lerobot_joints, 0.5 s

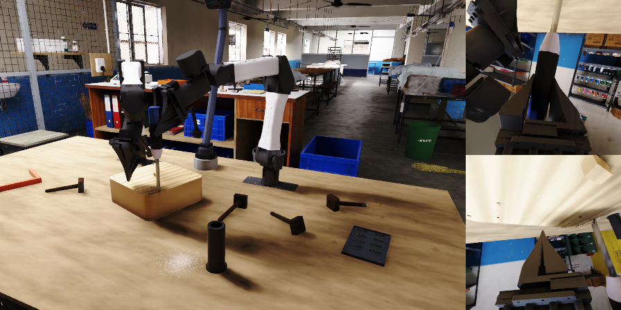R joints 40 20 91 33 104 18, 441 -22 865, 60 18 -78, -29 96 0, 0. L joints 30 -8 104 19 90 1, 439 83 1016, 78 -45 -43, 49 87 -2, 34. Camera 1135 604 1220, -88 -37 -30, -39 92 2
{"right_j1.pos": 39.6, "right_j2.pos": 19.6, "right_j3.pos": 90.9, "right_j4.pos": 32.8, "right_j5.pos": 104.0, "right_j6.pos": 18.3, "right_grip.pos": 0, "left_j1.pos": 29.5, "left_j2.pos": -7.7, "left_j3.pos": 103.9, "left_j4.pos": 18.9, "left_j5.pos": 89.6, "left_j6.pos": 0.9, "left_grip.pos": 45}

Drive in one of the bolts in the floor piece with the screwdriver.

{"right_j1.pos": 39.6, "right_j2.pos": 19.6, "right_j3.pos": 90.9, "right_j4.pos": 32.8, "right_j5.pos": 104.0, "right_j6.pos": 18.3, "right_grip.pos": 0, "left_j1.pos": 29.5, "left_j2.pos": -8.0, "left_j3.pos": 104.4, "left_j4.pos": 18.6, "left_j5.pos": 89.5, "left_j6.pos": 0.9, "left_grip.pos": 31}
